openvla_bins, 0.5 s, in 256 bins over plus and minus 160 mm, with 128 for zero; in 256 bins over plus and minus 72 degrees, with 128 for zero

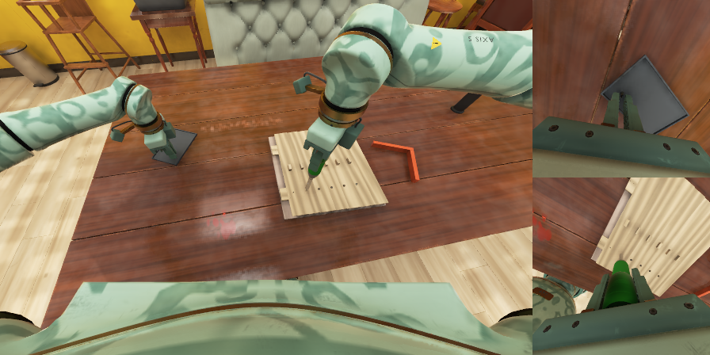R 118 -41 395, 1 51 86, 61 -69 40, 37. L -316 -81 597, 0 50 87, -32 -82 47, 9. Base. Head 0 60. Camera 500, 0 -50 -87

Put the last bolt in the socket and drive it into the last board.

129 129 133 128 128 128 47 127 130 132 128 127 127 15 128 128 128 128 128
